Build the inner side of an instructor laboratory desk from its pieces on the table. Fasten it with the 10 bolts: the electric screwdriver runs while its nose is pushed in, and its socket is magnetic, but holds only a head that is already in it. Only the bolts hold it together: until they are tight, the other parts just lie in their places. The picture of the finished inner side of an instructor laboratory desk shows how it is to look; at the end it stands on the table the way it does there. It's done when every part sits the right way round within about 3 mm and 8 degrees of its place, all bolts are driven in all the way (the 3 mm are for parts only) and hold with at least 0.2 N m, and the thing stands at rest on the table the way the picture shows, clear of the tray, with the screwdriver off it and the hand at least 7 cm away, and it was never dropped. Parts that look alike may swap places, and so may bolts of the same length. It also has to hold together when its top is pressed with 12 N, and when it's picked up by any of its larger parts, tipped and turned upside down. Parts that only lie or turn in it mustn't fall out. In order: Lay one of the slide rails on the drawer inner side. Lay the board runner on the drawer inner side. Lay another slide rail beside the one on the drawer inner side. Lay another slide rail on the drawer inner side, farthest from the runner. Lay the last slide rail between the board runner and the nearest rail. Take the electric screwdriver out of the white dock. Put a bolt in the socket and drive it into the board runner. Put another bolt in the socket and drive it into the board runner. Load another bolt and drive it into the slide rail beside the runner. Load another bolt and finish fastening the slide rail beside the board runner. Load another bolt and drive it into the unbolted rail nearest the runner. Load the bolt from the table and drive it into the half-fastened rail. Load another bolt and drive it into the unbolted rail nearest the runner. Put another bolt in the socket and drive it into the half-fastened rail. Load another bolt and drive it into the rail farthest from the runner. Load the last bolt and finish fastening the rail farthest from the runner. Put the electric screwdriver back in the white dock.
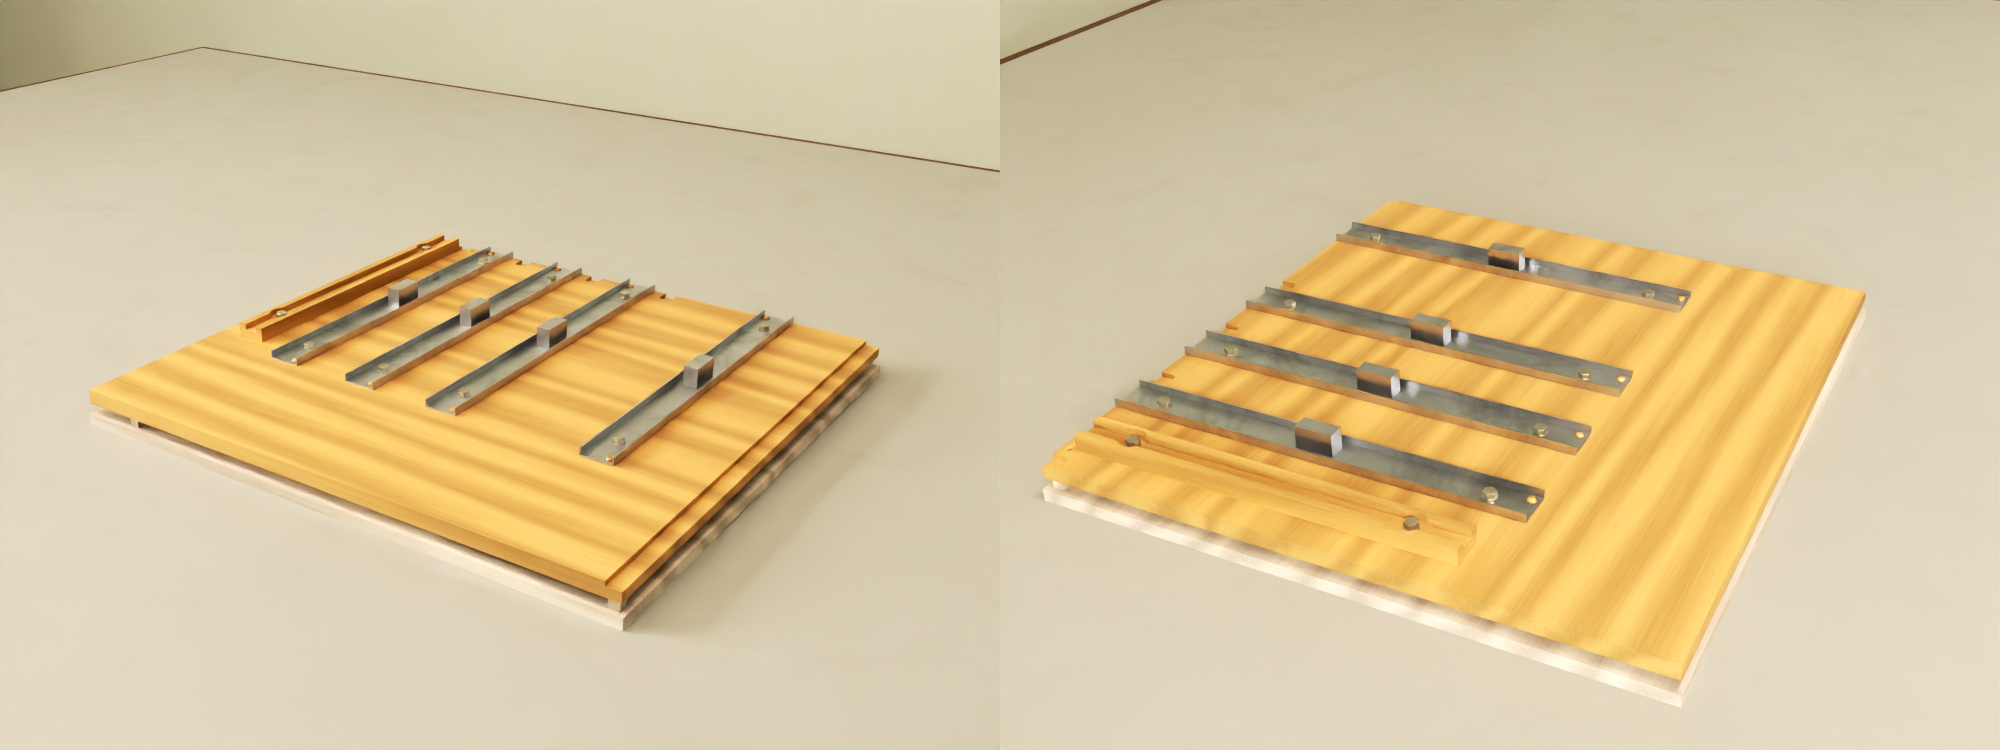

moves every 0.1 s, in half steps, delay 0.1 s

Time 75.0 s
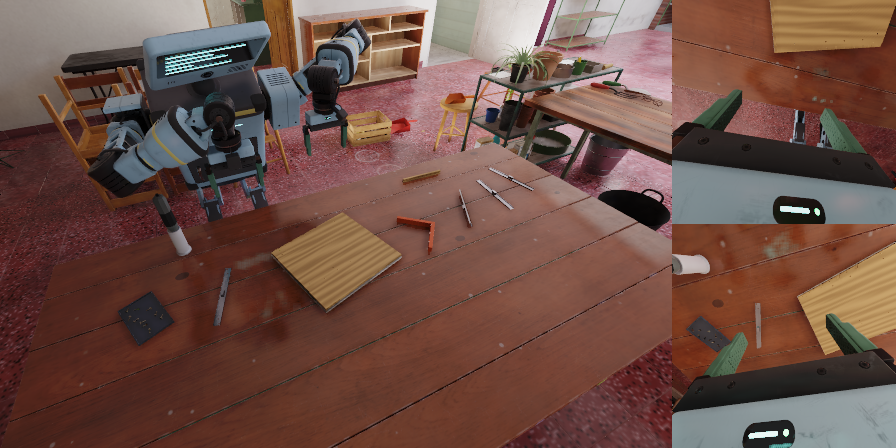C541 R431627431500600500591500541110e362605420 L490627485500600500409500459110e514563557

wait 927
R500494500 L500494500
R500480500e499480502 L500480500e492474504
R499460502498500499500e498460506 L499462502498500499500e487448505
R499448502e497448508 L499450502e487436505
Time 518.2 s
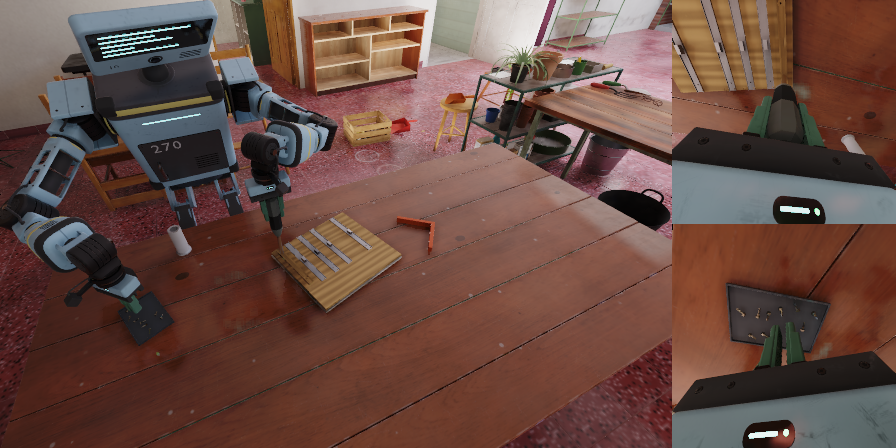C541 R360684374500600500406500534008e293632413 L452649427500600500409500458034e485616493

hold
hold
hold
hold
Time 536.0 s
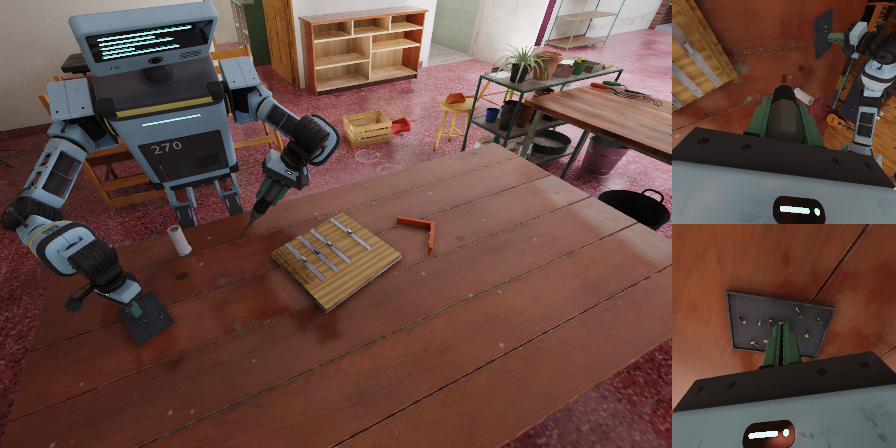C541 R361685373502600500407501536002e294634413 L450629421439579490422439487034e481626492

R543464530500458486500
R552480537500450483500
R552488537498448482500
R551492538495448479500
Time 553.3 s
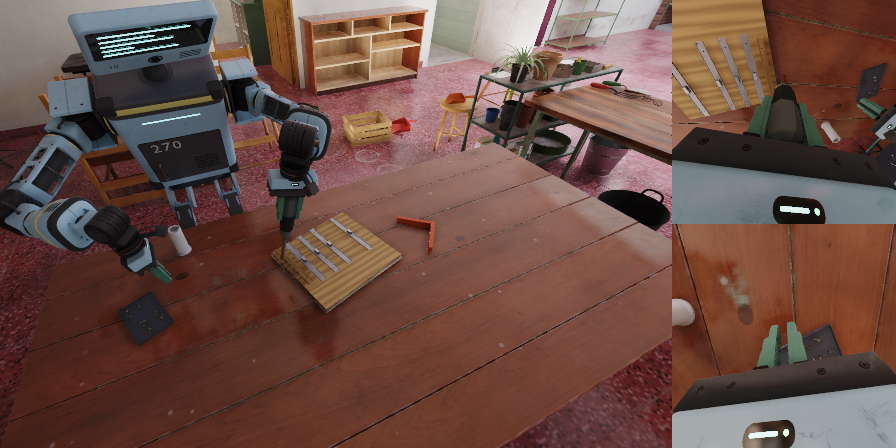C541 R376675392525597504555489417011e288627411 L467634407481598497408481466034e478603482

R413512456492478526500 L534518475504490473500
R424516462493480524500 L524522483503494482500
R441524469496484519500 L507522493
R465528480499490512500 L501516498
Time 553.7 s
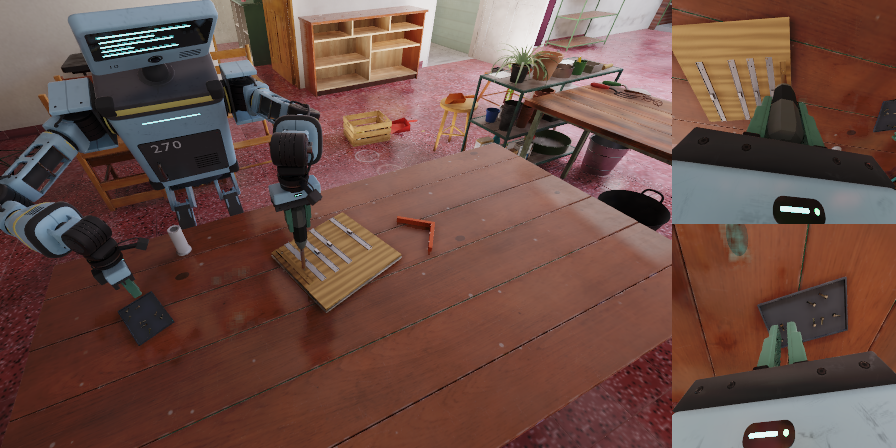C541 R358678382506600500569496428011e283623411 L474637402499600500409499459034e472601477

R489528492499496504500 L500506500500500500500
R498518499
hold
hold
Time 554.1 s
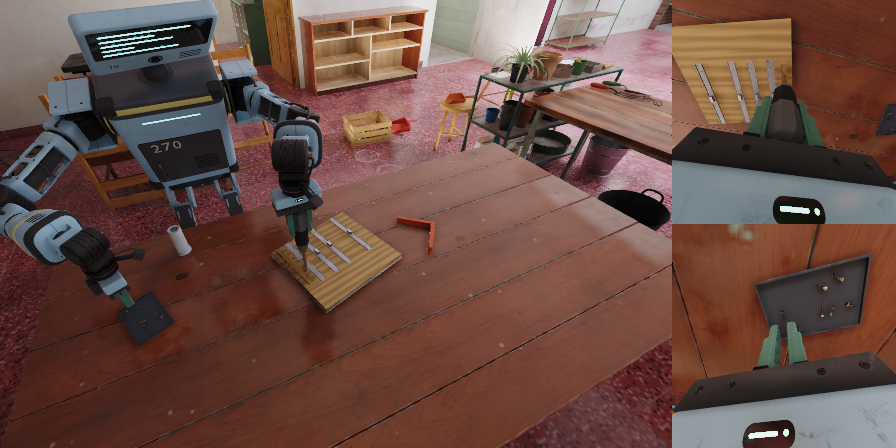C541 R353684380500600500573500431011e283624411 L474640402500600500409500459034e472602477

R500500500
hold
hold
hold
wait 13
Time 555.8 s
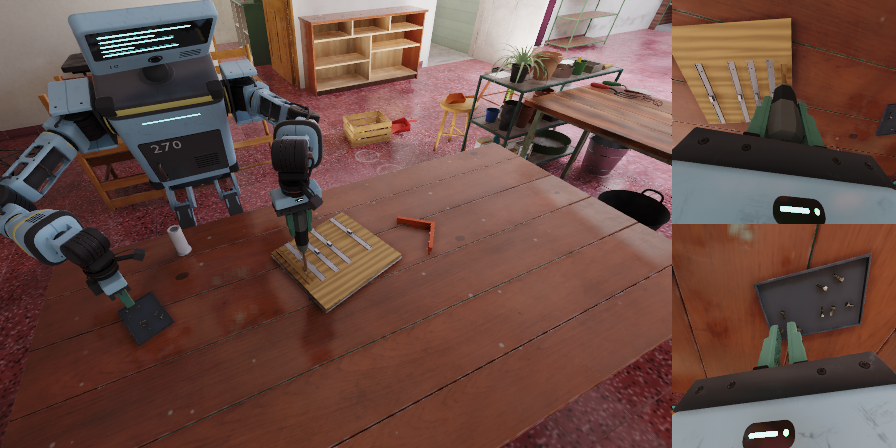C541 R353684380500600500573500431011e283624411 L474640402500600500409500459034e472602477

hold
hold
hold
hold
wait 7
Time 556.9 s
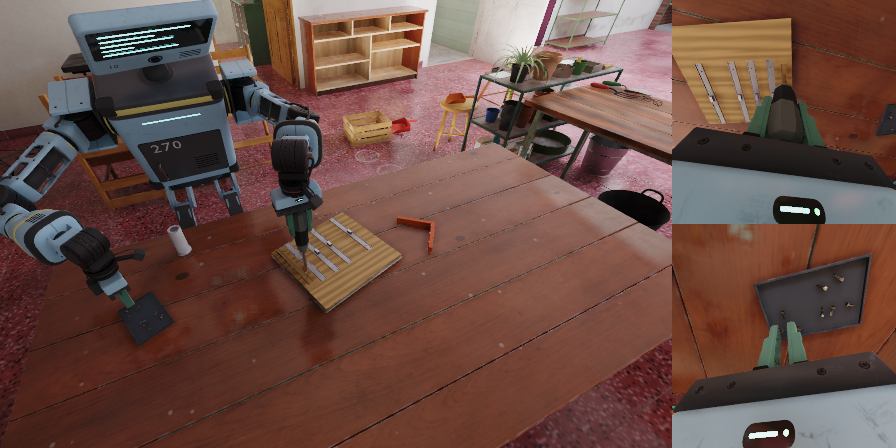C541 R353684380500600500573500431011e283624411 L474640402500600500409500459034e472602477

hold
hold
hold
hold
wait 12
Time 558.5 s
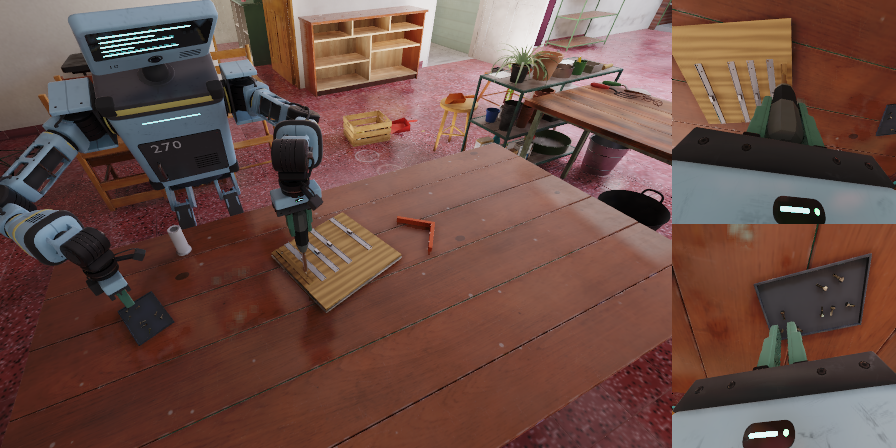C541 R353684380500600500573500431011e283624411 L474640402500600500409500459034e472602477

hold
hold
hold
hold
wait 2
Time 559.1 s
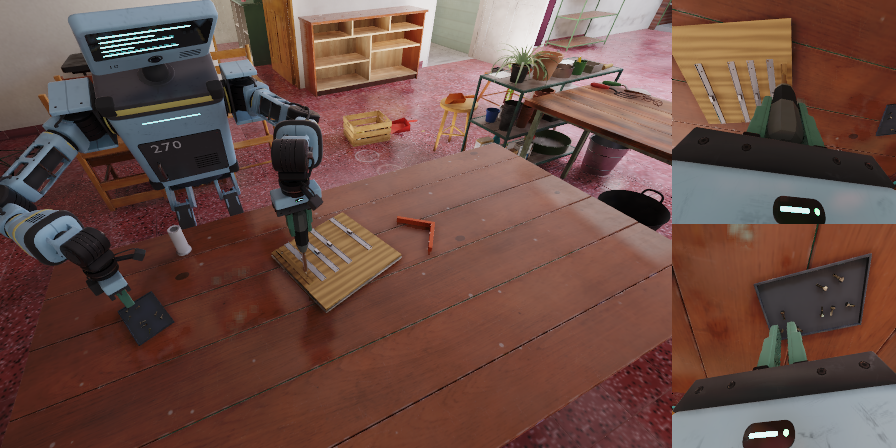C541 R353684380500600500573500431011e283624411 L474640402500600500409500459034e472602477

hold
hold
hold
hold
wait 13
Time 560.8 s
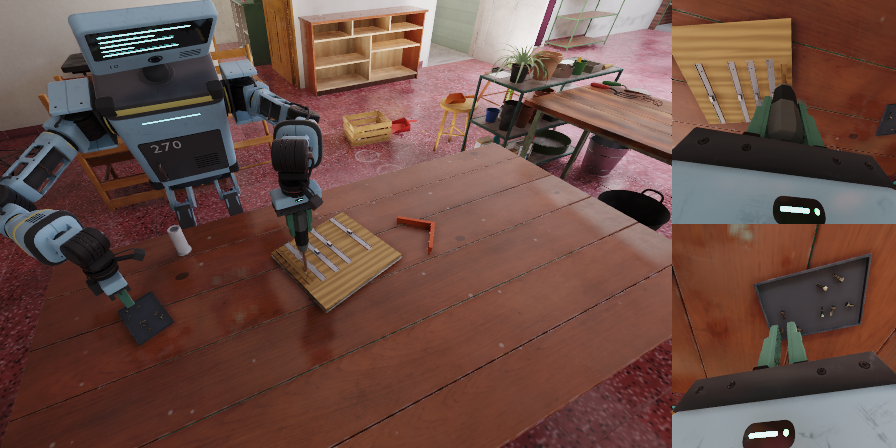C541 R353684380500600500573500431011e283624411 L474640402500600500409500459034e472602477

hold
hold
hold
hold
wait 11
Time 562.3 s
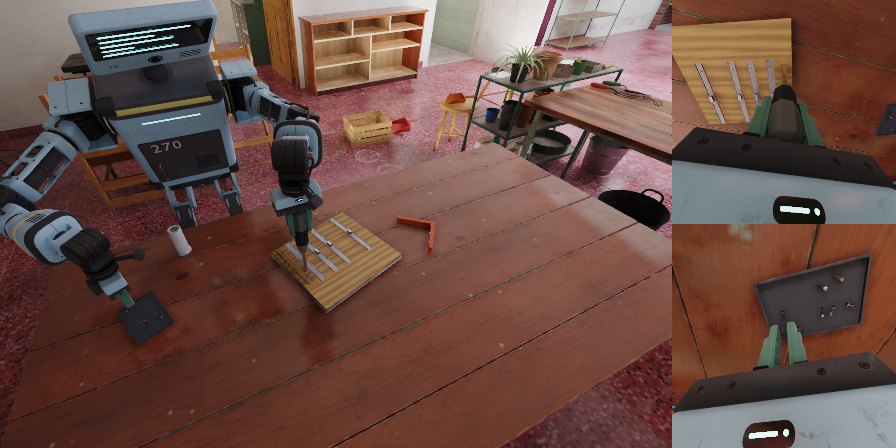C541 R353684380500600500573500431011e283624411 L474640402500600500409500459034e472602477

hold
hold
hold
hold
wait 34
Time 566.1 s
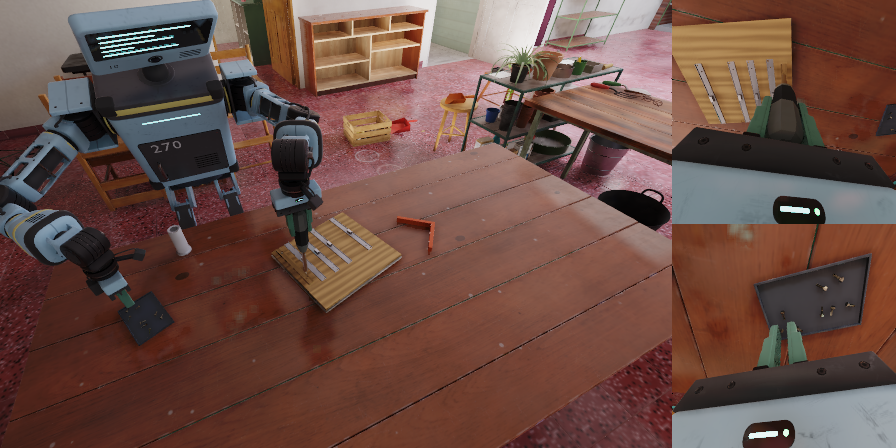C541 R353684380500600500573500431011e283624411 L474640402500600500409500459034e472602477

hold
hold
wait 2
R502506501 L499500502
R505518503500498500500 L497510500
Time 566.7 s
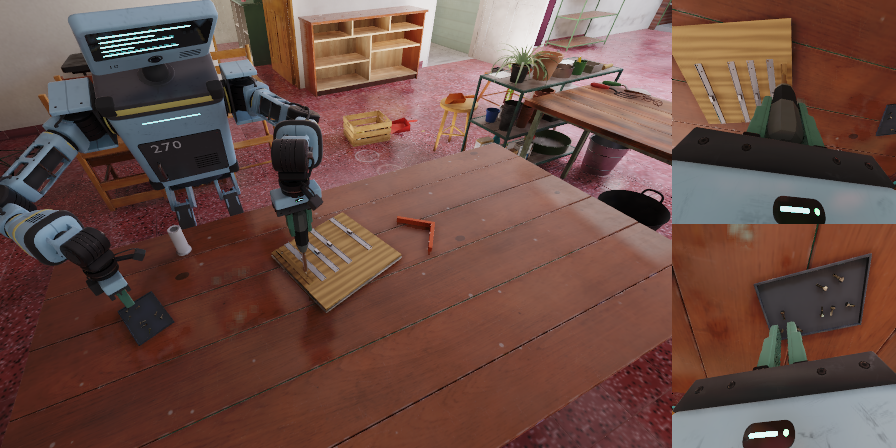C541 R353684380500600500573499431011e283624411 L474640402500600500409500459034e472602477

R505526506 L498516499
R505528503500498500500 L500516500
R503526502 L499512502
R502520501 L499508502
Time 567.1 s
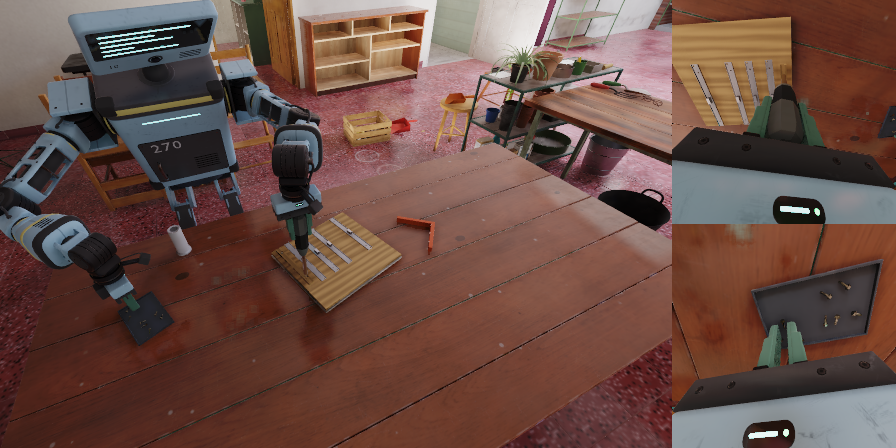C541 R354690380500600500573500432011e284626412 L474644402500600500409500459034e472604477

R500512500 L500506500
L502506501
R500502500500500500496 L500504500
hold
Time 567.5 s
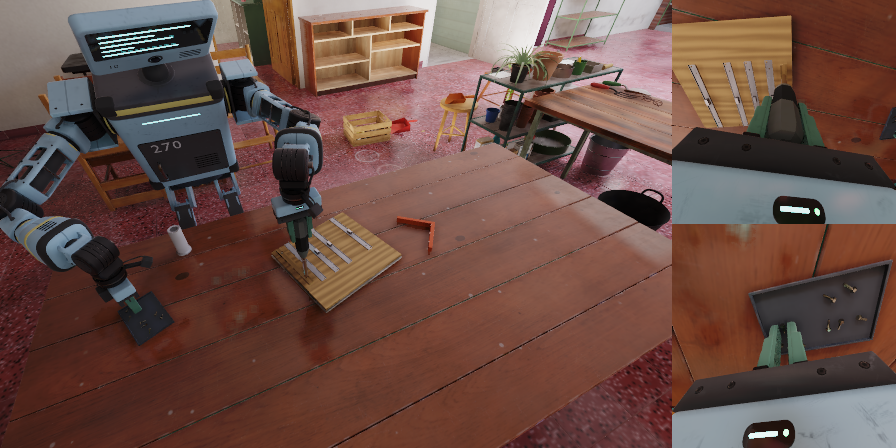C541 R354692380500600500574500432011e284628412 L474646402500600500409500459034e472605477

hold
hold
hold
R500500500500500500497
hold
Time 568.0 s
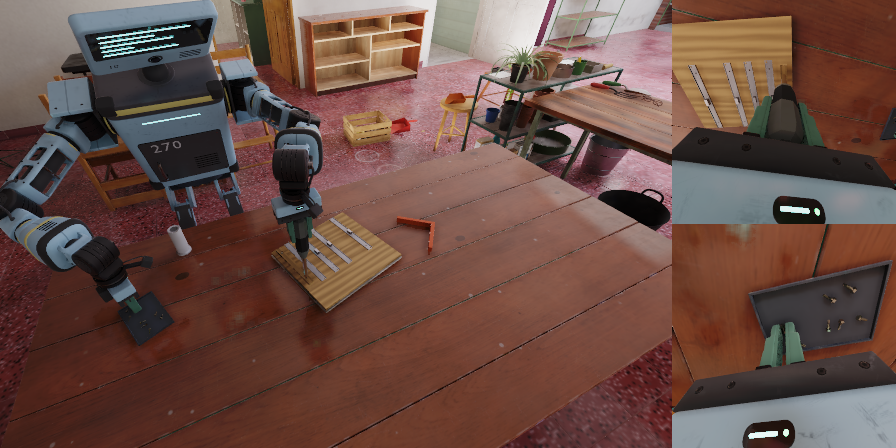C541 R354692380500600500574500432007e285628412 L474646402500600500409500459034e472605477

hold
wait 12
R502500501 L500502500
R504500501 L500506500
R504500501 L499510502
